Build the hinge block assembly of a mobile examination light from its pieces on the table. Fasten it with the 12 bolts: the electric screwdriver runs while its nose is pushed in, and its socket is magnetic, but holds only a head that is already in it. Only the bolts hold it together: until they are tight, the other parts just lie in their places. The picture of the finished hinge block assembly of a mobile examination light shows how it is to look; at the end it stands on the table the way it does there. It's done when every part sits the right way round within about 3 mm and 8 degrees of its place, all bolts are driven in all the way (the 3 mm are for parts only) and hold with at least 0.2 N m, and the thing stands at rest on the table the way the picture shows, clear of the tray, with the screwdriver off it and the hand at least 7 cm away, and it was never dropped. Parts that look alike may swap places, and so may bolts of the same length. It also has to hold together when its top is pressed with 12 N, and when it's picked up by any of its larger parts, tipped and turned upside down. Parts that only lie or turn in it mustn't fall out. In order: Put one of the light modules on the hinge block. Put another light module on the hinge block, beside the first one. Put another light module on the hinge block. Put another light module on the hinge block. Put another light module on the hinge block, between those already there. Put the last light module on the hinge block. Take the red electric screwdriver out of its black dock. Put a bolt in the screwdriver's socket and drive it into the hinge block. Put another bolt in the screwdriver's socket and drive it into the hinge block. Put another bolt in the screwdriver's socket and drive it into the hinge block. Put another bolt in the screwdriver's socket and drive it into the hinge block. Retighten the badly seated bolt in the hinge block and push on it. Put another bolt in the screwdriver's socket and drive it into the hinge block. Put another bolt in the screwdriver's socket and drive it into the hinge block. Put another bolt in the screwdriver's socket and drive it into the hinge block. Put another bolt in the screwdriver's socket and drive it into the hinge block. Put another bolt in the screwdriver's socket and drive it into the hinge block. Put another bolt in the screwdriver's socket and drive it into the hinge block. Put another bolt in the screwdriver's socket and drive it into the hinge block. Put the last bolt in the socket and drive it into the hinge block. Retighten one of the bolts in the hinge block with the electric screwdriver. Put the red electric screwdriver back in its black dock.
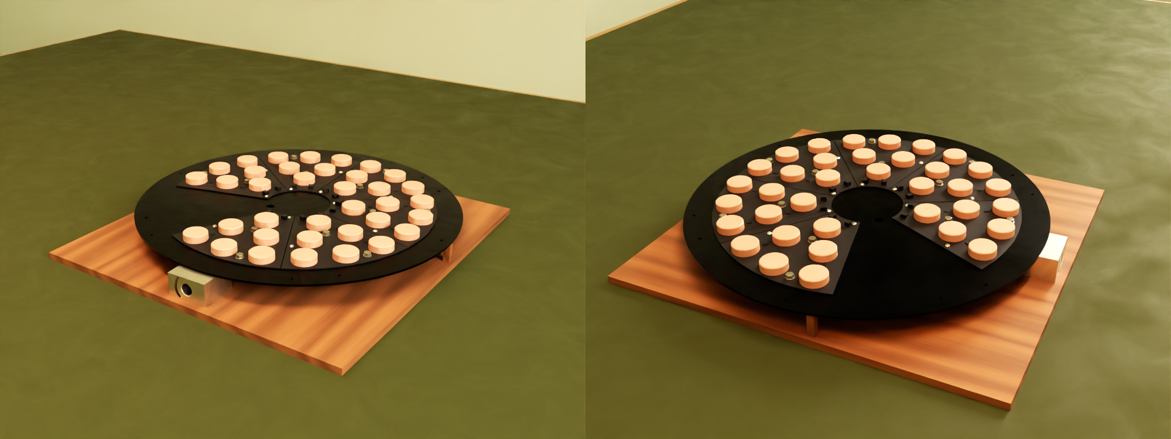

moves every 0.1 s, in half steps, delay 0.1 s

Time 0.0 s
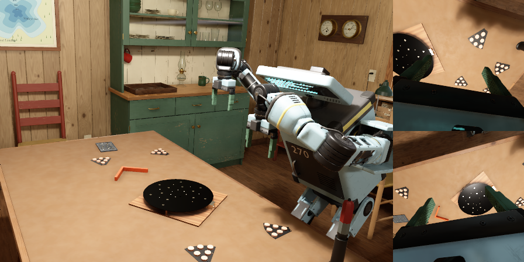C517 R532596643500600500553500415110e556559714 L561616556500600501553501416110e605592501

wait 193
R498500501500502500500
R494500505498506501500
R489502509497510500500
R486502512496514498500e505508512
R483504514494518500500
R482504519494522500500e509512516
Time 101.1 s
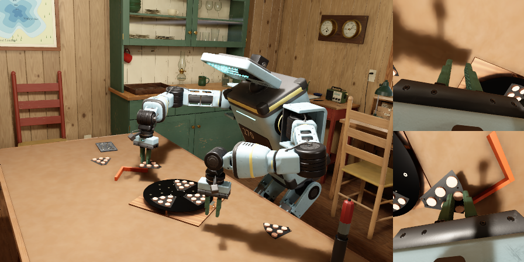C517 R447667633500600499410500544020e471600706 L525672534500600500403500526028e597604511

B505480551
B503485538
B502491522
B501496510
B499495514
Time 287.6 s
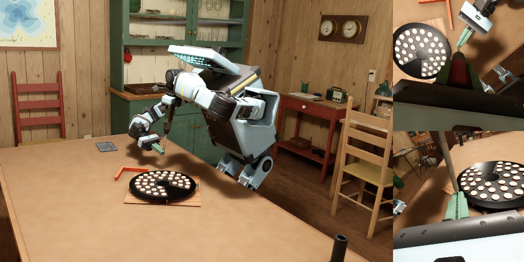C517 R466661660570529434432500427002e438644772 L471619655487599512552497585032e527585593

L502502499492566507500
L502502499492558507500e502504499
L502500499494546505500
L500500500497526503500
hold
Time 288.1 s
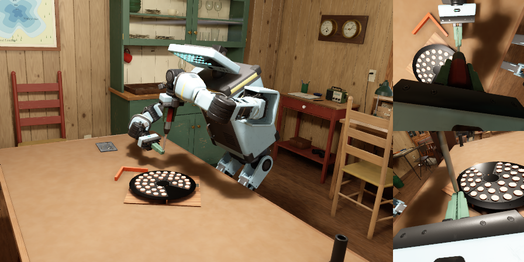C517 R466661660570529434432500427001e439643772 L471619655487598512588506547032e526587593

hold
hold
hold
hold
hold
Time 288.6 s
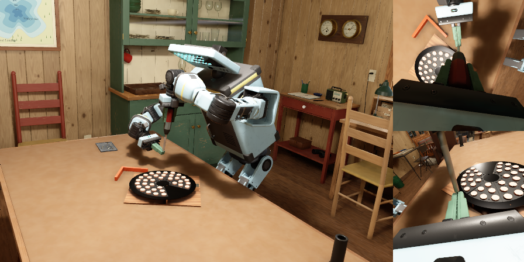C517 R466661660570529434432500427001e439643772 L471619655487598512588506546032e526587593

hold
hold
hold
hold
R500502500500500500514
R500502500500500500508
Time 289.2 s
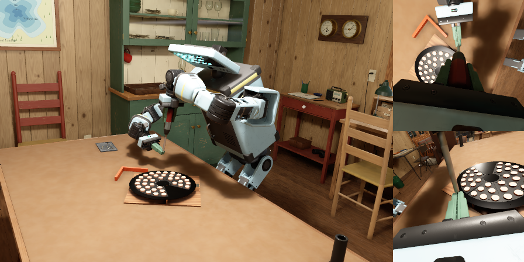C517 R466661660570529434432500427001e439643772 L471619655487598512588506546032e526587593

hold
hold
hold
L503494500
L503488500
L503480497
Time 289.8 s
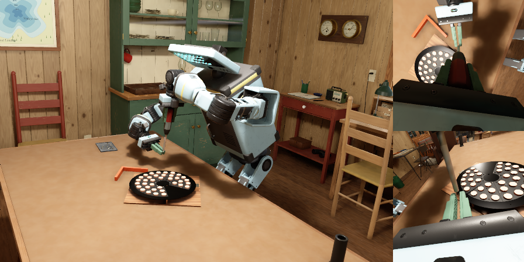C517 R466661660570529434432500427007e439643772 L472619655488598512588506546032e526586593

R498500501 L503476497
R492500509504500502500 L502480499
R480502520511502504500 L502488499
R465506536521502506500 L506498495499494498500
R450510552529502509500 L511508488499486496500
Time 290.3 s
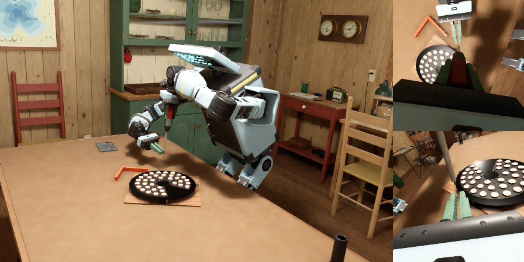C517 R463662663569534436431503428007e437639775 L472615654488599512588505547032e527584592

R435512562536506511500 L517518477498474491500
R426514570540508513500 L525528465497462487500
R421514574544508514500 L530538455494454487500
R421514577544510514500 L533546450492448485500
R420512578543512516500 L530548455494452487500
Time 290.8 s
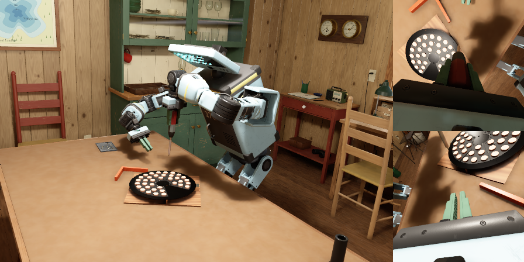C517 R444665681560562449425520437007e432625785 L478623646494600505568500573032e533587588

R420512578541512517500e488450523 L525548468495462491500
R420512578540512518500 L516542478495476494500
R420512578540514518500 L511534488496486495500
R420512578538514520500 L503520495
R420510578540514521500 L502512499
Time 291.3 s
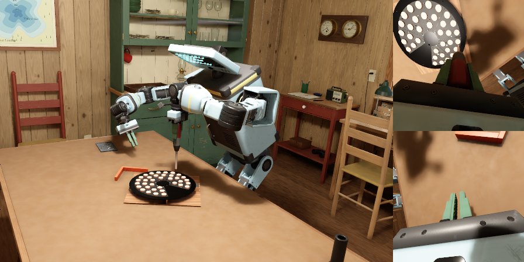C517 R422669703542586471414528458007e430614790 L483635638501600500546500589032e537592585

R420508578538516522500
R418508579537518524500 L500500500
R418508579535518525500e497474503
R420506578535516525500
R420506578534516526500
